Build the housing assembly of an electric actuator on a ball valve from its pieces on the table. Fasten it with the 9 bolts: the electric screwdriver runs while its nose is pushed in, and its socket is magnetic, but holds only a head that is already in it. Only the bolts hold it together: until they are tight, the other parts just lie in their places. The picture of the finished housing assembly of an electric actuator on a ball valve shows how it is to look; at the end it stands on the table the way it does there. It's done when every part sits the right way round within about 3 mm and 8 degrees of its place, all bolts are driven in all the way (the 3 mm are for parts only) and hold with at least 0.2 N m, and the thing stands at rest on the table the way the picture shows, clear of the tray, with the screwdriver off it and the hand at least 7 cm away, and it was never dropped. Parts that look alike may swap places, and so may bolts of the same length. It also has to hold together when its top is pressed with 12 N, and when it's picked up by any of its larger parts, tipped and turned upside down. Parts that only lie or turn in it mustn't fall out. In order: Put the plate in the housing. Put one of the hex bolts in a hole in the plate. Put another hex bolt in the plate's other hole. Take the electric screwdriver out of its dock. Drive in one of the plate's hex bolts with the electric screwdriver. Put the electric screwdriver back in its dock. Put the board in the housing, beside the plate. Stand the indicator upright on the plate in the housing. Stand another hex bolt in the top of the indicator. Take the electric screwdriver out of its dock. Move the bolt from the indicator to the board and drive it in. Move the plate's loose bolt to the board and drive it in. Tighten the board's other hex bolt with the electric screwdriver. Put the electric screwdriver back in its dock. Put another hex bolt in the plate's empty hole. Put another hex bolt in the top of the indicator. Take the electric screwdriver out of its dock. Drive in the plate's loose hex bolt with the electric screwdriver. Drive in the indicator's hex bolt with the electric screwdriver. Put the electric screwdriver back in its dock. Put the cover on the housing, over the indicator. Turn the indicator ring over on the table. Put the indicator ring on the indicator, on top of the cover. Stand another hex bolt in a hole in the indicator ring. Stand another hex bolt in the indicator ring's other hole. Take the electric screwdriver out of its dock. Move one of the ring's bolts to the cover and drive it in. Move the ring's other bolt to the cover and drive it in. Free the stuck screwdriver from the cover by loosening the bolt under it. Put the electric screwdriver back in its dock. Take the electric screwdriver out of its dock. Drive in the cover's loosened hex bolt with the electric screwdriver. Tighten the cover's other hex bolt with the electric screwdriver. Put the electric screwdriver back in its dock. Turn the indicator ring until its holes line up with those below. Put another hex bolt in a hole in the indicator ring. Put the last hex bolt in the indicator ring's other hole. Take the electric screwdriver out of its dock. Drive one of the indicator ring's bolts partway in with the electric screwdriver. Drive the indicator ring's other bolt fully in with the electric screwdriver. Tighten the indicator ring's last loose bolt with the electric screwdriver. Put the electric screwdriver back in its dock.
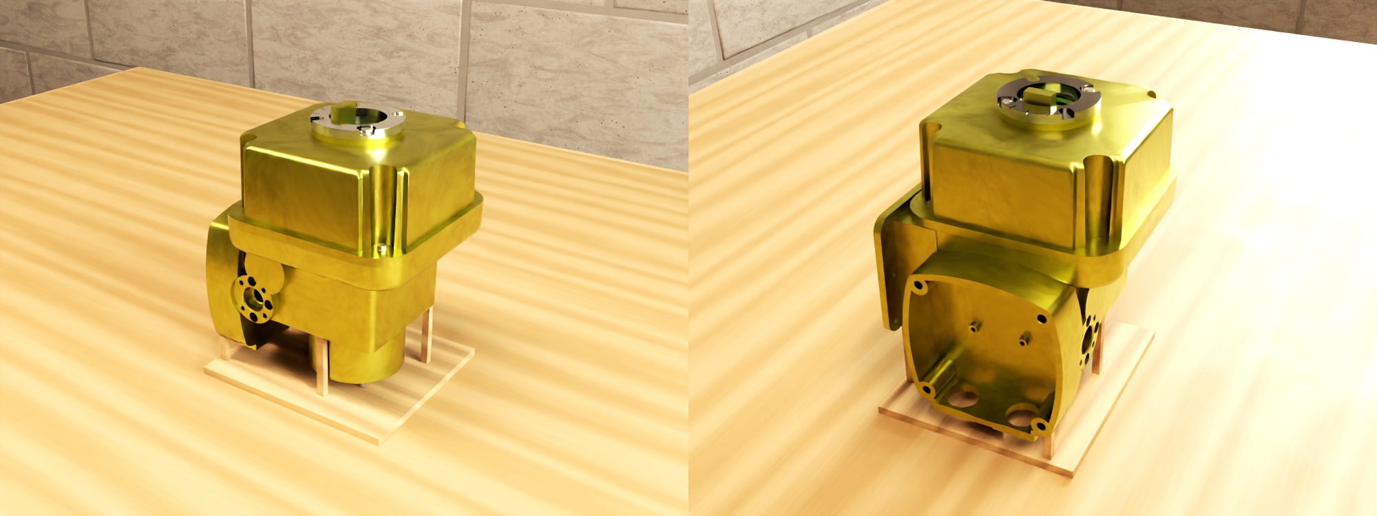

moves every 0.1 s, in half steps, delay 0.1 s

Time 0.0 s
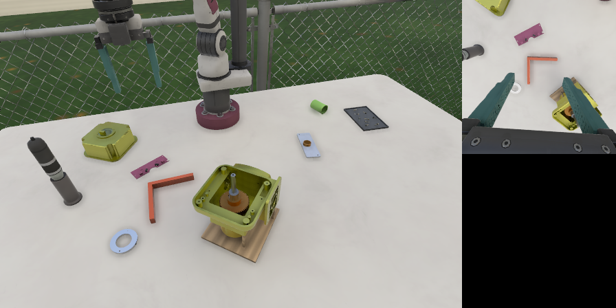C541 R445568388501600499598499520080

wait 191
R505502502
R516508505500500500478
R534516509501500497500
R554528512503500496500
R570536517503500496500
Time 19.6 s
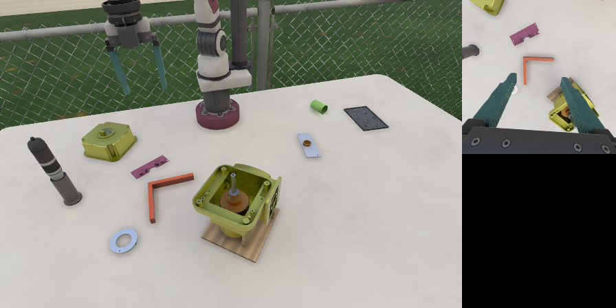C541 R452571390502600500598498520059

R583542523503500496500
R589546527503500494500
R593546525505502493500
R593546525506502494500
R592544527504502495500
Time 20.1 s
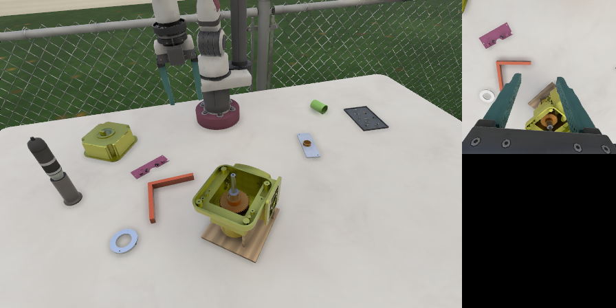C541 R475583396505600504598495519058

R592544527504502495500
R591544526506502494500
R593546525506502494500
R593546525507504496500
R591546526507504496500
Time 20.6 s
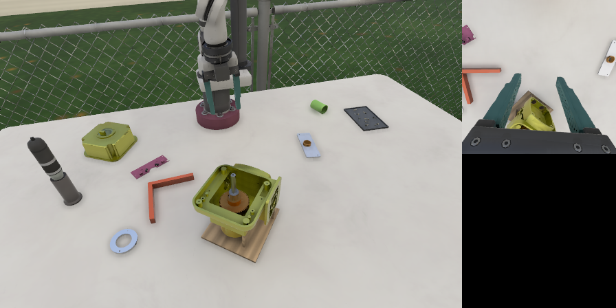C541 R499595403506599509598493516058

R593548525505504497500
R595548524505504497500
R594550526506504499500
R592550527506506499500
R592546527506506499500
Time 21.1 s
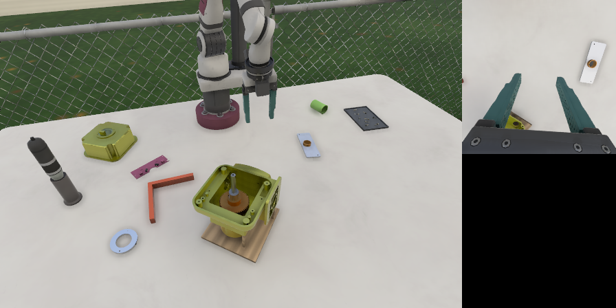C541 R523608410505599514599494512058

R591544526507506501500
R591544526505506502500
R591546526505506502500
R589546527504506503500
R584546525504506503500
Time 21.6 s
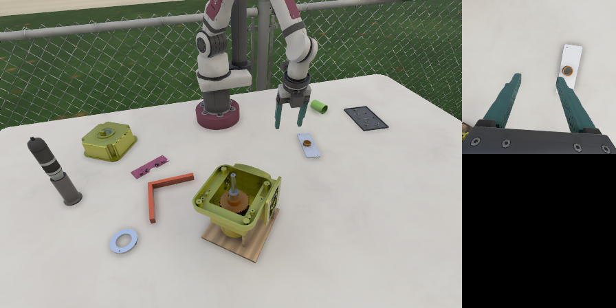C541 R546620417501598519600498507058

R577548520503504501500
R559546513503504501500
R541542508
R522532504
R510522501
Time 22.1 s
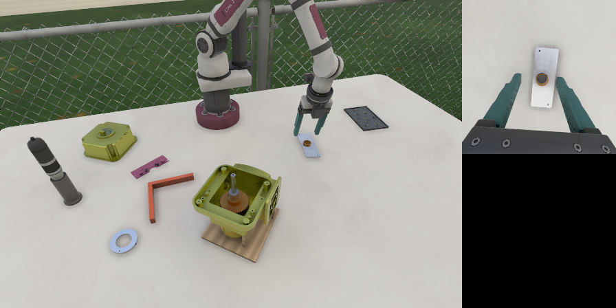C541 R559631421498598521600501504058

hold
R500504500
hold
hold
hold
hold
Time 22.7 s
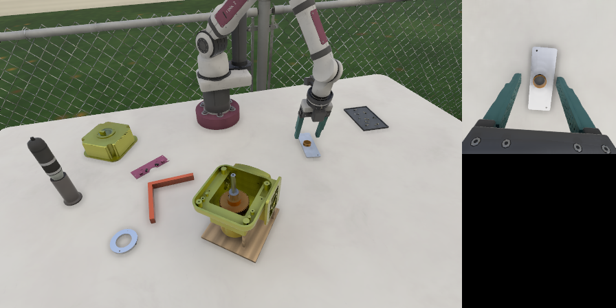C541 R559632421500598521600500504058

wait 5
R502502499
R503504496
R504508495
R506514494
R507518496
R505522497
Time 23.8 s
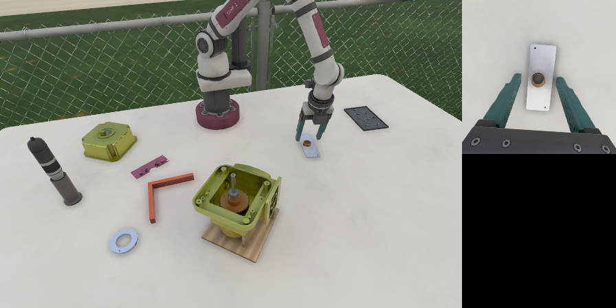C541 R560635420499598521600500504058

R505524497
R503520496
R501514497
R499510498
R500506500
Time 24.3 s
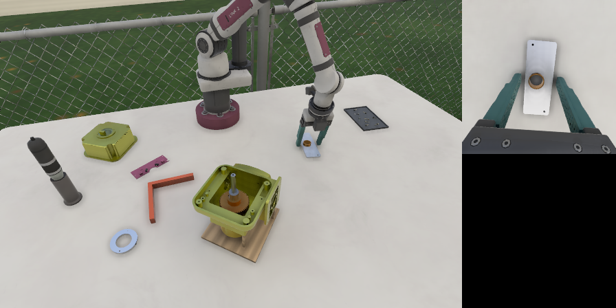C541 R561640419499598521600500504058

hold
hold
R500500500500500500460
R500500500500500500460
R500500500500500500460
R500500500500500500460
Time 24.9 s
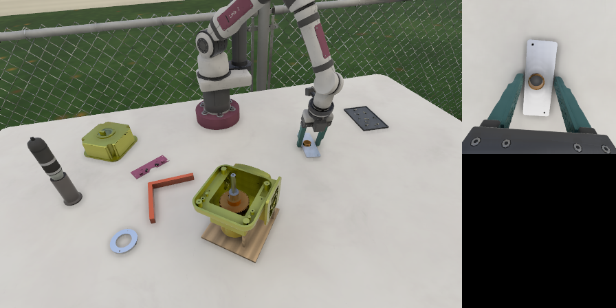C541 R561640419499598521600500504046

R500500500500500500490
R500500500500500500490
R500500500500500500490
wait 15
R500498500
R500494500
R499486498
R494476494500496500500
R487464484500490500500
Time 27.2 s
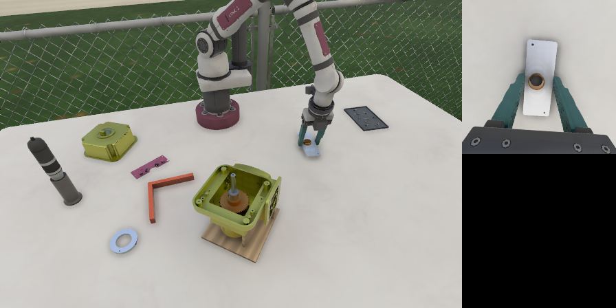C541 R561637419499598521600499505045

R475456470499484498500
R463452456498476496500
R451448443498470496500
R444446435499466498500
R442444431497464499500
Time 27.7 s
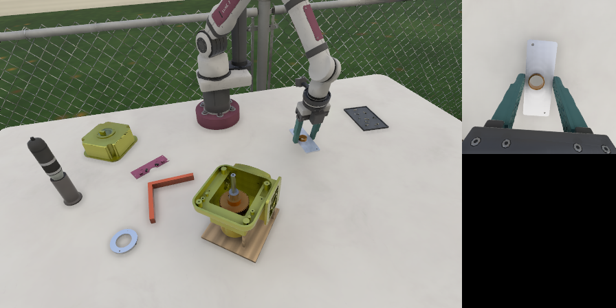C541 R551624407499598520596495527045

R444440430496464500500
R444436430496466502500
R445434432496470502500
R445432432496470502500
R445432432497470504500
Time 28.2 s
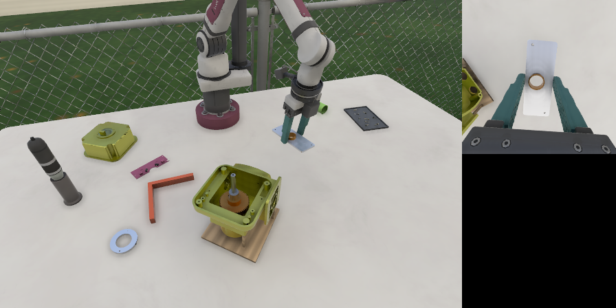C541 R536607389495599516584495554045

R444434430499472503500
R443438428499474503500
R441442429498474505500
R439448429498474505500
R435456426498474505500
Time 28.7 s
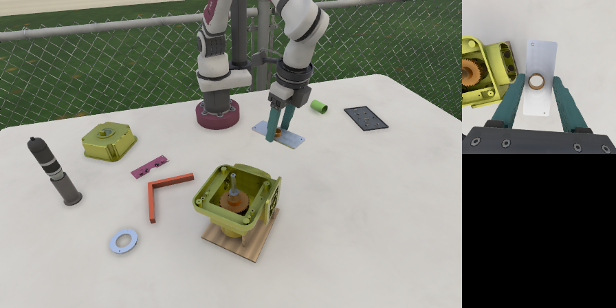C541 R521591371490599513568497573045

R432464421498476505500
R430478417500476504500
R432494416500478504500
R438510422500480504500
R447520435500484504500
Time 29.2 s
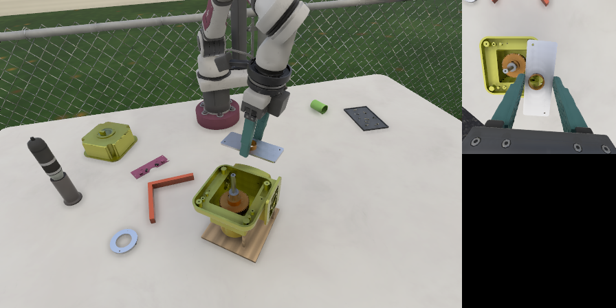C541 R505587351485598512552498585045

R460524451499488503500
R476524468
R489522483498496501500
R496514493
R499506498
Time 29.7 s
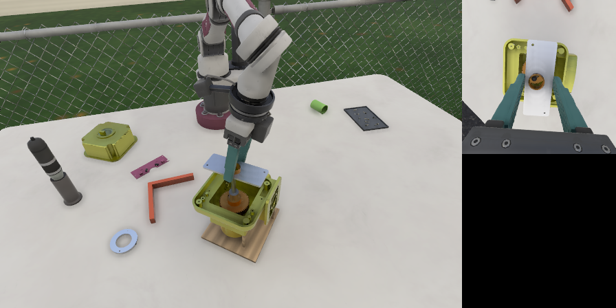C541 R499592343483598510547499588045

hold
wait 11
R500502500
R499504498
R496512497
R495520498
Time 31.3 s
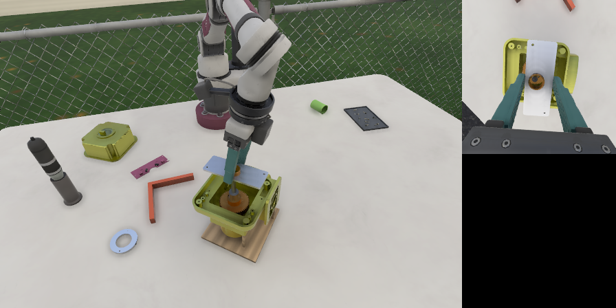C541 R498593343483598510547499588045

R496528500502502499500
R498536501
R500536500500500500500
R502532499
R502524499
